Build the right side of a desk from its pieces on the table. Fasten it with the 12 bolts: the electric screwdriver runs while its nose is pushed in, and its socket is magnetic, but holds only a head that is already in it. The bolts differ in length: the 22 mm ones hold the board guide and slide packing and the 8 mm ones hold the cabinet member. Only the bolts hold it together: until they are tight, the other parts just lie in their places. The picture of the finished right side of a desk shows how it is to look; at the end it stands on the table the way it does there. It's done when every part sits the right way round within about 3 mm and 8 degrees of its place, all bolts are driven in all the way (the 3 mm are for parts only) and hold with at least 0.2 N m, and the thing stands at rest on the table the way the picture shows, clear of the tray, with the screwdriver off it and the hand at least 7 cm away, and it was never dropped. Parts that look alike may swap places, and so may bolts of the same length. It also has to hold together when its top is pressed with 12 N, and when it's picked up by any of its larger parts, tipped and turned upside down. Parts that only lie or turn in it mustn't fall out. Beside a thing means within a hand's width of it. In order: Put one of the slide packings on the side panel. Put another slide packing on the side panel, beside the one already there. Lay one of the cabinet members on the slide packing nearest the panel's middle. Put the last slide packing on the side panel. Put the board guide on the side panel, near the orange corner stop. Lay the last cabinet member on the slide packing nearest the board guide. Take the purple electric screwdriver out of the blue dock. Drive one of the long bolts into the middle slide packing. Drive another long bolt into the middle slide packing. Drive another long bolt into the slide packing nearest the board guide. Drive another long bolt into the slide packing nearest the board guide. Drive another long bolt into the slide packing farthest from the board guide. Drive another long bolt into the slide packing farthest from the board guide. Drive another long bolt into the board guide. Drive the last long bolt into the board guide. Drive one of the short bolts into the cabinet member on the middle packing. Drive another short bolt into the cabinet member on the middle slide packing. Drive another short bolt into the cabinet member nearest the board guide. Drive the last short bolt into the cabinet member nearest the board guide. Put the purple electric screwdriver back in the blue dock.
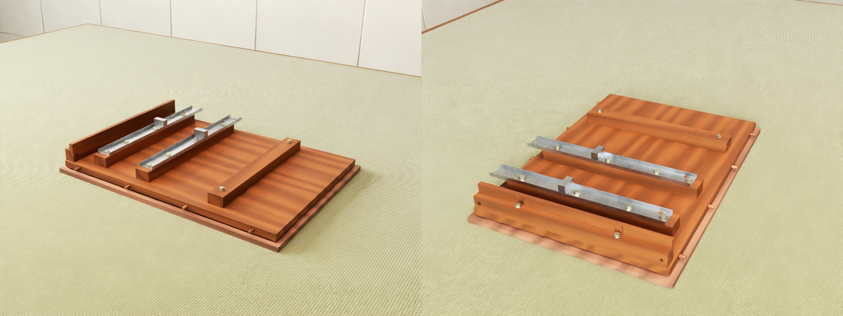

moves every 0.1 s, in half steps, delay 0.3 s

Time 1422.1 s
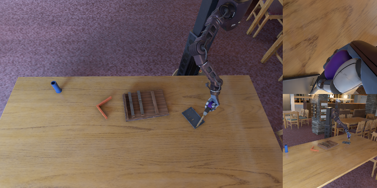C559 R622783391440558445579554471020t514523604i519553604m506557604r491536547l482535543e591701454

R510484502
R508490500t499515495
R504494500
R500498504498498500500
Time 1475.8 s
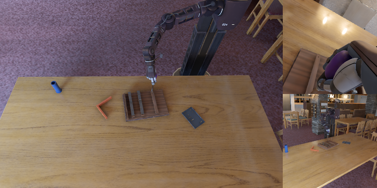C559 R526749428526597499493500400019t513523604i519552604m505557604r491536547l482535543e548691509

R504500502
R504502502
R504504500
R502504500
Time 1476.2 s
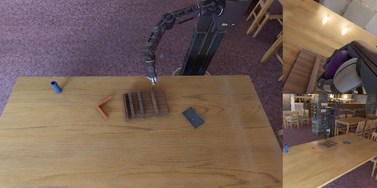C559 R526749428526597499493500400019t513523604i519552604m505557604r491536547l482535543e547691509

R502506502
R502508502
R502508502
R502508502
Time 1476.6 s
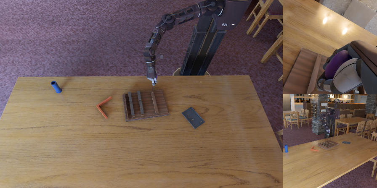C559 R527751428526597499493500400019t513523604i519552604m505557604r491536547l482535543e548692508

R502506502
R504504502
R504502502
R502496502
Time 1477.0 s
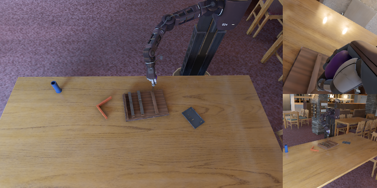C559 R526753428526597499493500400019t513523604i519552604m505557604r491536547l482535543e548693508

hold
R502496500
hold
hold
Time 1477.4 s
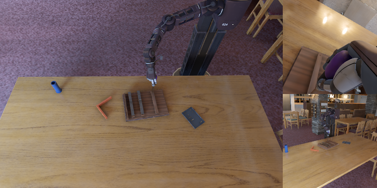C559 R526753428526597499493500400019t513523604i519552604m505557604r491536547l482535543e548693507

hold
hold
hold
Ri499499500
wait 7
Rt499516495
hold
hold
hold
hold
hold
Rt498516495
Rm501488496
hold
hold
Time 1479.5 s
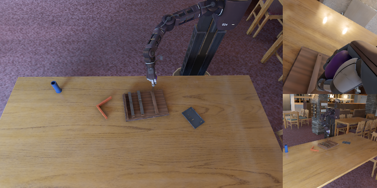C559 R526753428526597499493500400019t513523604i519553605m505557604r491536547l482535543e548693507

Rt499516495m499488495
hold
hold
Rt500516495
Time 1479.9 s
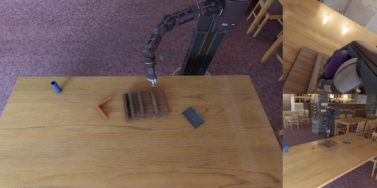C559 R526753428526597499493500400019t512523604i519553605m506558605r491536547l482535543e548693507

hold
hold
hold
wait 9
Rt501516495
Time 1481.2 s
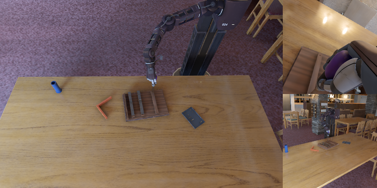C559 R526753428526597499493500400019t513523604i519553605m506558605r491536547l482535543e548693507

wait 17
R504498502
hold
R502500502
hold
hold
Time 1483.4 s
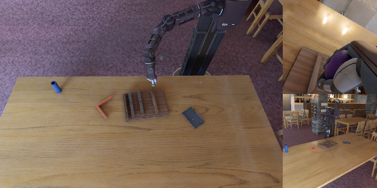C559 R527753428526597498493500400019t513523604i519553605m506558604r491536547l482535543e548693508

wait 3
R502498502500500502500
R504500500502500508500
R506500500502500512500
R506498502500500508500
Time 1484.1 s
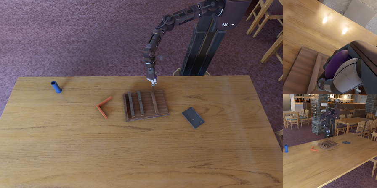C559 R526753428526597498493500400019t513523604i519553605m506557604r491536547l482535543e548693508

R502498502
hold
Rt499516495i500498499
R502498500500500500500
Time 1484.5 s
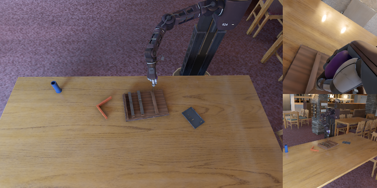C559 R527753428521598499493500400019t514523604i519553605m506557604r491536547l482535543e548692509

hold
hold
R502498502
hold
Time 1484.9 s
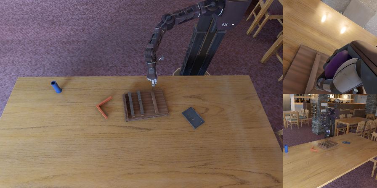C559 R527753428522598499493500400019t514523604i519553604m506557604r491536547l482535543e548693509

hold
Rt498516495
hold
Ri500499500
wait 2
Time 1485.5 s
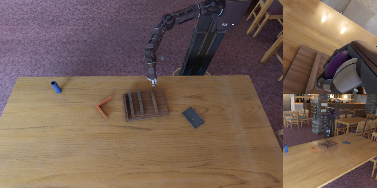C559 R527753428522598499493500400019t514523604i519553604m506557604r491536547l482535543e548692509

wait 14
Rt498512496i500499500m499490496
Rt497509497i500501500m499493497
Rt497506498i500502500m499494498
R502500502t497504499i500503500m500496499
Rt497503499i500501500r500500501l500500501
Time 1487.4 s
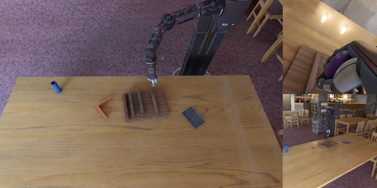C559 R527753428522598499493500400020t514523604i520553605m505558604r491536547l482535543e548692509

R502502502m500497499r500499502l500499502
Rt498503500m500497500r500499503
Rt499502500l501499502
Ri500501501m500497500r500499503l501500502
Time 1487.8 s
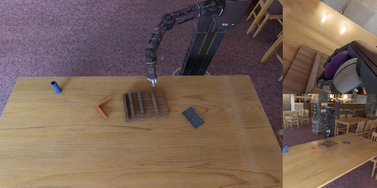C559 R527753428522598499493500400023t513522604i519555605m506558605r491536548l482535543e548692509

Ri500501500
Rl500500502
Rr500500502
hold
Rm499498499
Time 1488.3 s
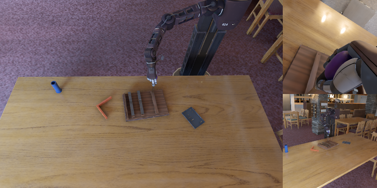C559 R527753428521598499493500400023t513521605i519556605m506558605r491534551l482534547e548692509

Rt499504499i500499500m499496499
Rt499509498i500497500m499493498
R504504500t500508498m500494498r501500500
Rt500502500i500501500m500499500r501500500
Rt500498500i500503500m500502500r499500500
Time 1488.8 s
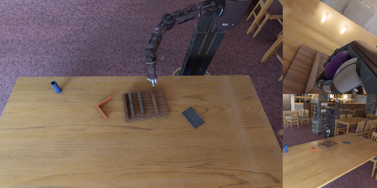C559 R527753428521598499493500400022t513522604i519555605m505558605r491534552l482534547e548692509

Rt499497500i500504500m500502500r499500500
R502502500i500502500
hold
Rt500496500i500503500m500502500
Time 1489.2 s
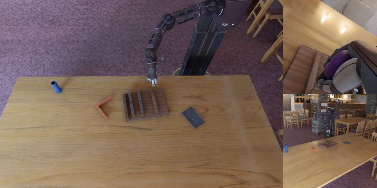C559 R527754428521598499493500400025t514520605i520557605m505560605r491534551l482534547e548693509

Rt500497500r500500502l500500501
Ri500503500r501500502
Rt499499500i500502500l500500501
Ri500502500m500501500r500500502l500500501
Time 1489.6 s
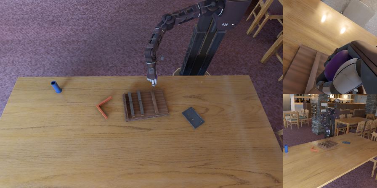C559 R526754428521598499493500400031t513517604i520560605m505562605r491534552l482534547e548693509

R502502500500500506500r500500502l501499501
R500502500500500512500r500500503
R498502502502500516500r500500501
R500502502502500514500
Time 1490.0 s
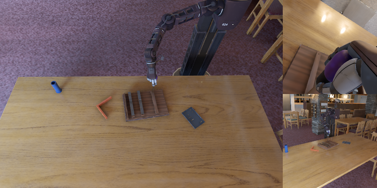C559 R526754428520598499493500400034t513516605i520562605m505563605r491534554l482533549e548692509

Rl500500501
hold
hold
Rt500501500i500501501m500499500
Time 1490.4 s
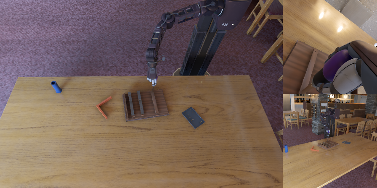C559 R526754428512599499493500400034t512516605i520562605m505563605r492534555l482533550e547691510

Rt500506499i500498500m500497499r500500499l500500499
Rt501513497i500495499m500494498r500500497l500500498
Rt501518495i499491498m500491497
Rt501511498i500496499m500496499r500500498l501500498
Rt501515496i500496499m500496499r500500498l501501498
Rr500500498
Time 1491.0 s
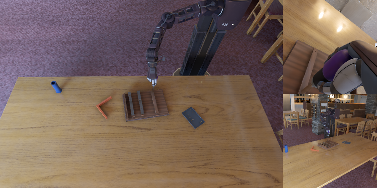C559 R526754428512599499493500400026t513521604i520559604m505558604r492534554l482533549e547691510

Rt501517496i499495500m499494499r500500498l500500498
Rr500500498l500500498
Ri499495499r500500498
Rt501517495m500494498r500501498l500500498
Rr500501498l500501498
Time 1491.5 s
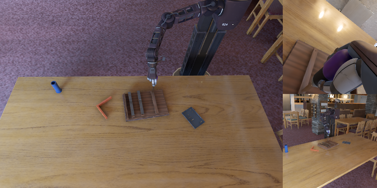C559 R525754428512599500493501400023t513521604i519557605m505557604r492534551l482533546e547691510

hold
Rr500501499
hold
Rl500501500
Rr500501499
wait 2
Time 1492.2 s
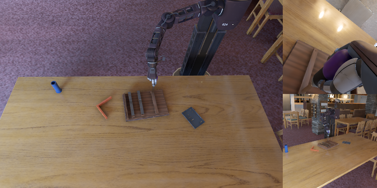C559 R526754428512599500493501400023t513522604i519557605m505557604r492536547l482535543e547691510

hold
hold
hold
hold
hold
Rt500517495
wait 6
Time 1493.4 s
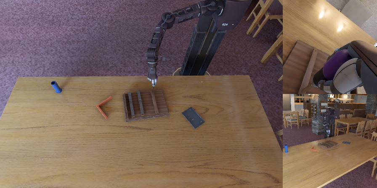C559 R526754428512599500493501400023t512522604i519557605m505557604r492536547l482535543e547691510

hold
hold
hold
hold
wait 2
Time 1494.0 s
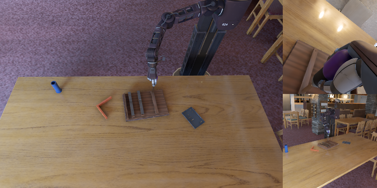C559 R526754428512599500493501400023t512522604i519557605m505557604r492536547l482535543e547691510

hold
R500502500t501518495i500495499
R500504500t502526490i499490497m500490496
R500510500t502528489i499489497m500489496
R502514500t503529488i499488496m500487495
R502516500
R504518500i498488497
R506520498500502502500
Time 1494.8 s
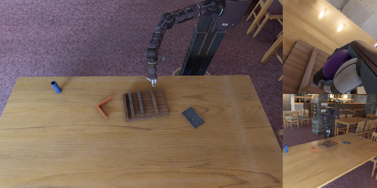C559 R525755428512599500493500400022t512522604i520556604m505557604r492536547l482535543e547692510

R506522498
R504524498
hold
Rm499488496
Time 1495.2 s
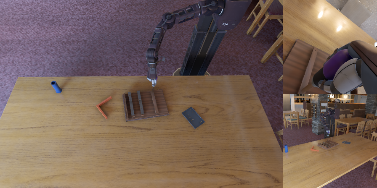C559 R525755428511599499492500400022t512522604i520556605m505556604r492536547l482535543e547692510

hold
R502524498502500500500
hold
hold
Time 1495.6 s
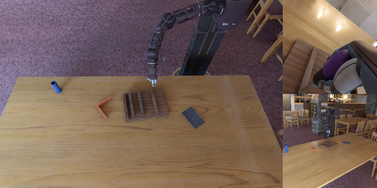C559 R525755428511599499492500400022t512522604i520556605m505556604r492536547l482535543e547692509

R504524498
hold
R502524498502500500500
hold
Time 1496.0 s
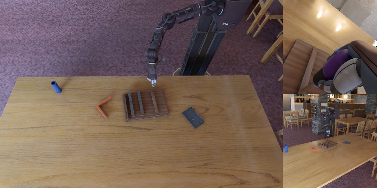C559 R525755428511599499491500400022t513522604i519556605m505556604r492536547l482535543e547692509

hold
R504524498
R506524498502500502500
hold
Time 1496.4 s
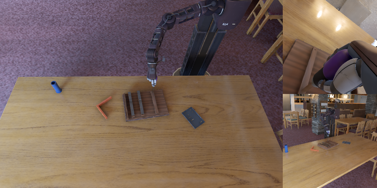C559 R525756428512599499491500400022t513522604i519556605m505556604r492536547l482535543e548693509

R504524498
R502524500500500500500
hold
R502524500502500500500
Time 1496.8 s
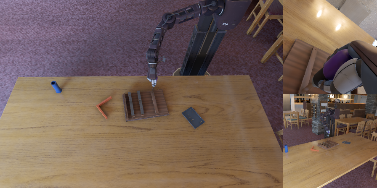C559 R525756428511599499490500400022t513522604i519556605m505556604r492536547l482535543e547692509

hold
hold
R506524498502500502500
hold
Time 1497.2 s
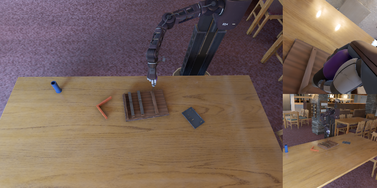C559 R525756428511599499490500401022t513522604i519556605m505556604r492536547l482535543e547692509

R502524498502500500500
R502524498502500500500
hold
R504524498
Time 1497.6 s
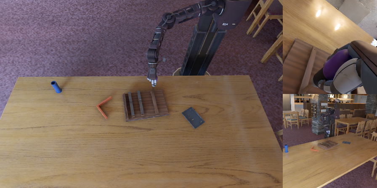C559 R525756428511599498489500401022t513522604i519556605m505556604r492536547l482535543e547692509

R502524498502500500500
hold
R504524498
R506524498502500502500
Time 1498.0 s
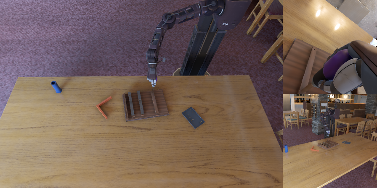C559 R525756428512599498489500401022t513521604i519556605m505556604r492536547l482535543e547693509

hold
hold
R504524498
R502524498502500500500
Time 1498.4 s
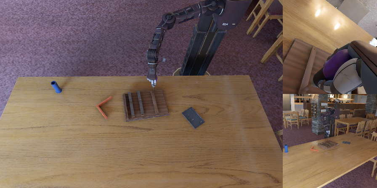C559 R525756428511599499488500401022t513521604i519556605m505556604r492536547l482535543e547692509

hold
R504524498
hold
R504526498
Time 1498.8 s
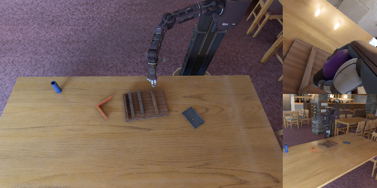C559 R525756428511599499487500401022t513521604i519556605m505556604r492536547l482535543e548693509

R506526500500500502500
hold
R502526500502500500500
hold
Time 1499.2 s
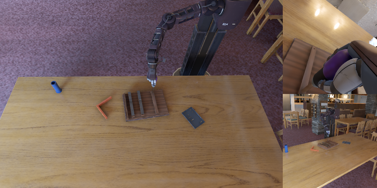C559 R525756428511599498487499401022t512521604i519555605m505556604r492536547l482535543e547693509

R504524498502500500500
hold
hold
R502524498502500500500
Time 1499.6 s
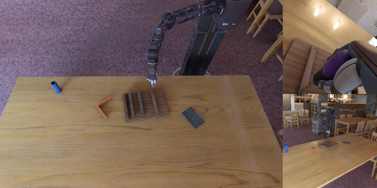C559 R525757428511599498487500401022t512521604i519556605m505556604r492536547l482535543e547693509

hold
R504524498
R506524498502500502500
R502502496500500500500t514525492i498489496
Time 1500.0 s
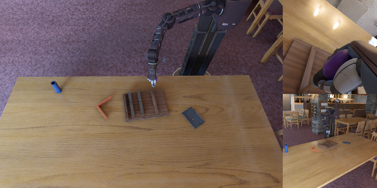C559 R525757428512599498486500401022t512521604i519555605m505556604r492536547l482535543e547693509

Rt505510496i499491497m500493498
Rt503508497
Rt503509497m500492498
Rt503510496i499492498m500492497
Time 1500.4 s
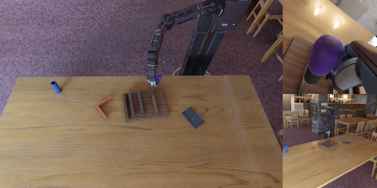C559 R524758427511599499486500401000t512543597i518547602m505548602r492536547l482535543e547692510

Rt503511495i499491497m500491496
Rt503512494m500491496
Rt503513494i498490496m499490496
Rt502513493i498490496
